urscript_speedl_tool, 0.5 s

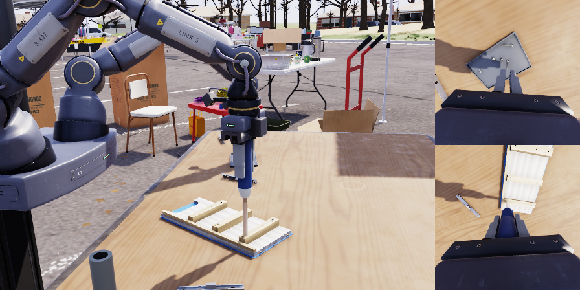R 46 290 841, -1 100 0, 51 1 86, 30. L 92 417 1478, -1 100 0, 62 0 78, 9. Base. Camera 1231, -1 27 96, 100 4 0

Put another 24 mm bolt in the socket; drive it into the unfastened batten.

speedl(in_tool([0.001, 0.000, 0.008, 0.00, 0.00, 0.00]), a=5) # right
rq_move(255) # right
speedl(in_tool([0.000, 0.000, 0.000, 0.00, 0.00, 0.00]), a=5) # left
rq_move(234) # left
set_base([0.000, 0.000, 0.000])
